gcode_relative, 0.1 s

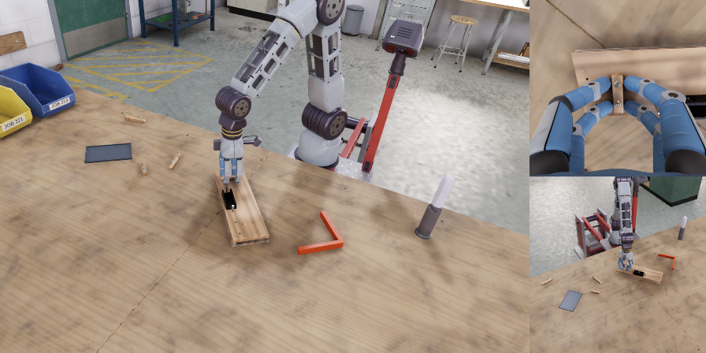R 703 -175 39, 0 0 -100, 77 64 0, 16, tips 18 -16 146, 18 16 146, -18 16 146, -18 -15 146. Base. Camera 1562 265 764, -75 -28 -59, -42 91 9

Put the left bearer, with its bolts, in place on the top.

G91 G1 X0.0 Y0.0 Z7.9 A0.0 B0.0 C0.0 S15.9
M100 (ring) 0.0 -2.2 0.0
